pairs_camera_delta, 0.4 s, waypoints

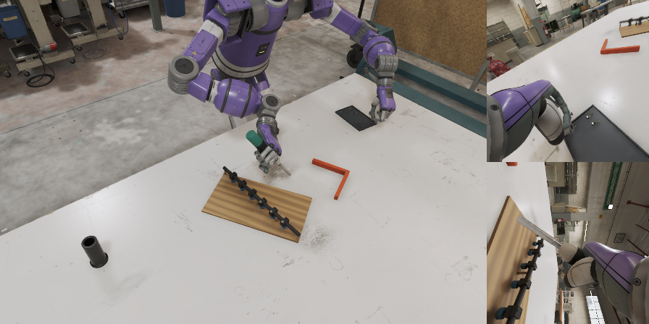R 38 24 1001, -57 81 -10, 57 31 -76, 0, tips 35 64 103, 20 37 69, 6 36 68, -10 33 62. L 517 -163 1343, -23 73 64, -27 -68 68, 0, tips 18 -41 106, 19 -54 107, 7 -45 63, -10 -43 56. Base. Camera 1596, 1 -72 -69

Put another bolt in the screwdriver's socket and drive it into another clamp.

R: position x=+72 y=-19 z=+56 rotation rx=+4.8 ry=+0.3 rz=-11.6 thumb thumb_x=-1 thumb_y=+1 thumb_z=-1 index index_x=+2 index_y=+9 index_z=-11 middle middle_x=+0 middle_y=+7 middle_z=-10 ring ring_x=-1 ring_y=+10 ring_z=-9 | L: position x=-9 y=+23 z=-25 rotation rx=-0.3 ry=-12.6 rz=+3.4 grip=+1 thumb thumb_x=+1 thumb_y=-4 thumb_z=-1 index index_x=+1 index_y=+4 index_z=-3 middle middle_x=+0 middle_y=+0 middle_z=+1 ring ring_x=+0 ring_y=+0 ring_z=+1 | base forward=+0 left=+0 turn_left=+0.0
